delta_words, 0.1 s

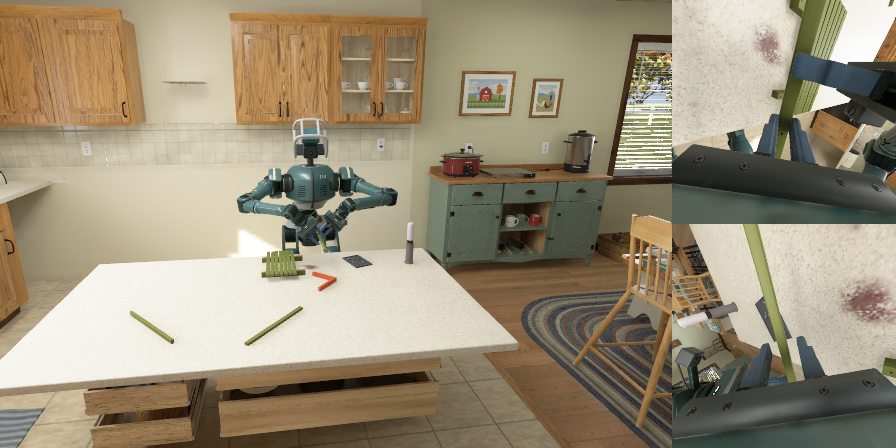R -75 670 1978, 69 71 11, -70 70 -11, 36. L -75 665 2052, -70 71 -11, -70 -71 -12, 17. Base. Camera 1568, 0 29 96, 100 0 0

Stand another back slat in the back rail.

R right 0 tipaway 0 L right 0 tipaway 0 close 16 B500500500
